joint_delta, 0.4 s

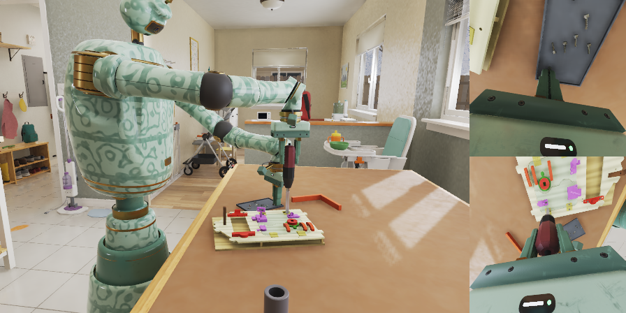R joints 88 7 -84 62 116 -111 -14, 564 -34 204, 1 -1 -100, -96 -27 0, 34. L joints 52 9 -53 63 74 -108 110, 529 100 15, 0 0 -100, -59 81 0, 2. Torso joints 339. Base. Camera 536 -992 410, -15 97 -20, 99 15 0

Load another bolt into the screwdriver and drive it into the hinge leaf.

R501501500503500500502490 L503505504520516475519498
